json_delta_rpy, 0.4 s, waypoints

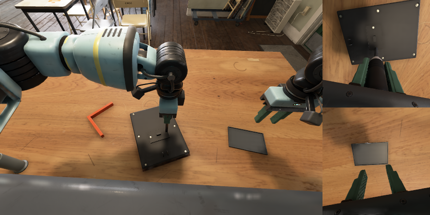R 426 -321 182, 0 0 -100, 1 100 0, 40. L 436 -3 162, 0 0 -100, 100 1 0, 31. Base. Head 3 54. Camera 180 4 557, 59 3 -81, 5 -100 0

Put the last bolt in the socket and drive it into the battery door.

{"right": {"position": {"x": 0.0, "y": -0.1, "z": 0.0}}, "left": {"position": {"x": 0.3, "y": 0.1, "z": -0.2}, "rotation": {"roll": -0.1, "pitch": -0.2, "yaw": 0.0}, "grip": 0.01}, "base": {"forward": 0.1, "left": -0.1, "turn_left": 0.0}}
